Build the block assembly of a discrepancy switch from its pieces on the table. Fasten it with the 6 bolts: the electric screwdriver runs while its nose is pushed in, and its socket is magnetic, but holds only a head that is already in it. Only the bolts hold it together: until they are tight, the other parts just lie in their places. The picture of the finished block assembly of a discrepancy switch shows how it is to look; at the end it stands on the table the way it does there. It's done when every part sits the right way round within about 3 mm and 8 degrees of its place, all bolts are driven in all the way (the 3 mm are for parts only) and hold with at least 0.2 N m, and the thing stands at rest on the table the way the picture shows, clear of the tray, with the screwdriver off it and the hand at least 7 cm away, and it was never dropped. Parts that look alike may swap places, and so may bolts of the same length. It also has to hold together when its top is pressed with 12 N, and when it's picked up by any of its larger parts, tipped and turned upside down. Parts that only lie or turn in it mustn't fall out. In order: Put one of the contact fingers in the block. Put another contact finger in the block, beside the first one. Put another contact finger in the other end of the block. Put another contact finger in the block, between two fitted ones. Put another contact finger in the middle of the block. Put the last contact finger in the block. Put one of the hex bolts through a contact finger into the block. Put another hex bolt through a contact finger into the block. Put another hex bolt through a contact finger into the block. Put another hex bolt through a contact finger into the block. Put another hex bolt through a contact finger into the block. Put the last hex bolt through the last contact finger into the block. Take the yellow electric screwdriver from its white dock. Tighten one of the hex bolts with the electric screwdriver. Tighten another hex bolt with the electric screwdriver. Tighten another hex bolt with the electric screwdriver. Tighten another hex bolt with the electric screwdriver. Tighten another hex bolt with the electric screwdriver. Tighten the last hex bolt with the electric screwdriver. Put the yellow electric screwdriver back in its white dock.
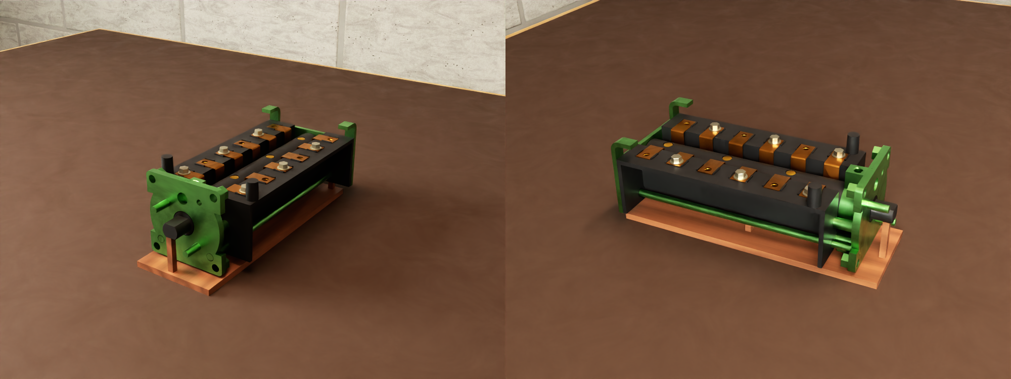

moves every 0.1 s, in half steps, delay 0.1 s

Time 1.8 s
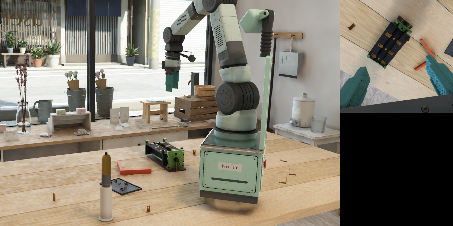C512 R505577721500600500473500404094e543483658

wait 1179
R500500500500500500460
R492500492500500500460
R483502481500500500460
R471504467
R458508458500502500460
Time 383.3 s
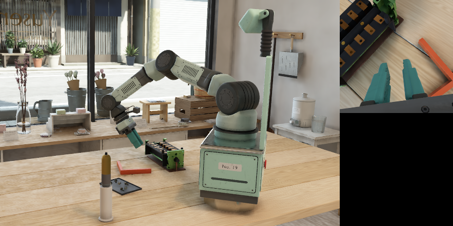C512 R470641713548586485468501405024e506542699

R478506441517552537500
R478506441521552535500
R478506443525550533500
R478504443527550531500
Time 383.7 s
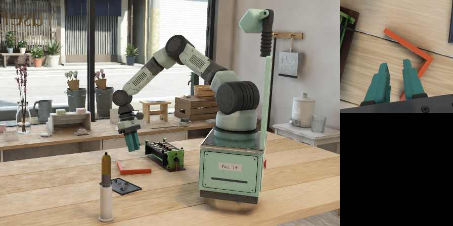C512 R465642700517598486435501424024e512526695

R478504441529550525500
R476506439529552521500
R473504433525556515500
R475504431518560509500
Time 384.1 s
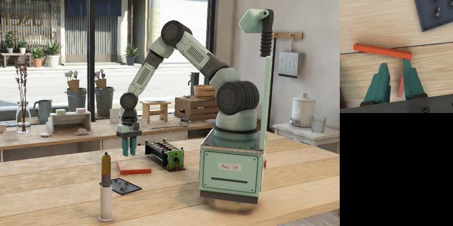C512 R460643687498600505411500454024e501514673

R477508429510562504500
R479514427504564502500e457508420
R483518429500564500500
R487524428500560500500
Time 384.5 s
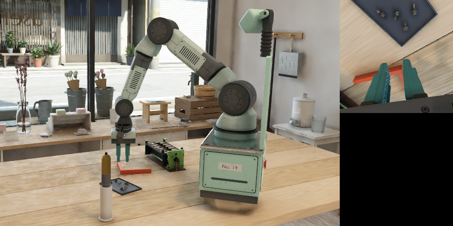C512 R455646671499599512400499499024e490515654

R489530432500548500500
R491534432500538500500
R498534446500524500500
R500530458500512500500
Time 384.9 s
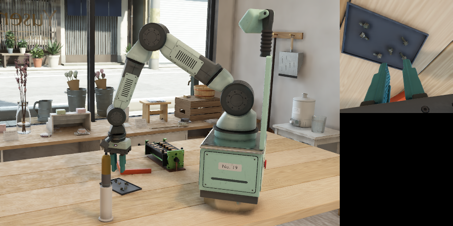C512 R453652656504599512405500532024e484520642

R501526476
R500522492
R498512500
hold
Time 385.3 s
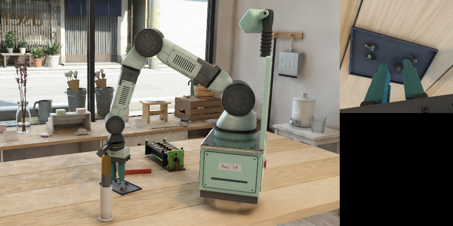C512 R453657652504599512407500535024e481524639

hold
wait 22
R500500500500500500491
R500504500500502500500
R500512500500504500500
